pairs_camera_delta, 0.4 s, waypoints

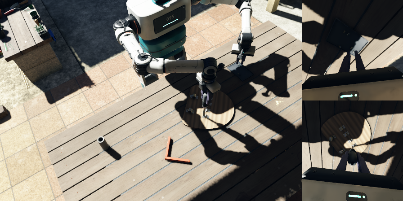R 292 -7 1319, 11 57 81, 51 67 -54, 31. L 579 -253 1624, 19 36 91, -95 -17 26, 18. Base. Camera 1287, -12 -57 -81

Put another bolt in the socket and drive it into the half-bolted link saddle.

R: position x=-4 y=-1 z=-1 rotation rx=+0.0 ry=+0.2 rz=-0.1 grip=-9 | L: position x=+0 y=-1 z=+0 rotation rx=+0.0 ry=+0.0 rz=+0.1 | base forward=+0 left=+0 turn_left=+0.0
